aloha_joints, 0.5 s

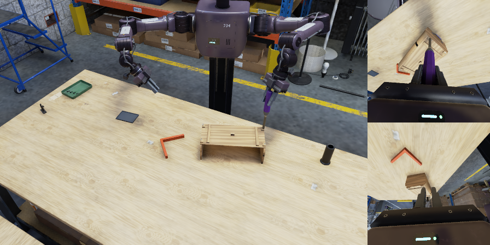R joints 93 74 -85 93 -79 38 31, 484 -291 263, 5 65 -76, -100 8 0, 14. L joints 121 60 -112 99 -71 20 83, 547 259 288, 25 -29 -93, 76 65 0, 28. Torso joints 704. Base. Camera 1763 127 1189, -74 -16 -65, -18 98 -4
[2.120, 1.041, -1.948, 1.727, -1.243, 0.349, 1.455, 0.26, 1.628, 1.284, -1.482, 1.622, -1.378, 0.658, 0.536, 0.13, 0.704, 0.000, 0.000, 0.000]

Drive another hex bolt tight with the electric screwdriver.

[2.122, 1.044, -1.944, 1.729, -1.247, 0.349, 1.454, 0.00, 1.629, 1.286, -1.481, 1.625, -1.378, 0.658, 0.537, 0.13, 0.704, 0.000, 0.000, 0.000]
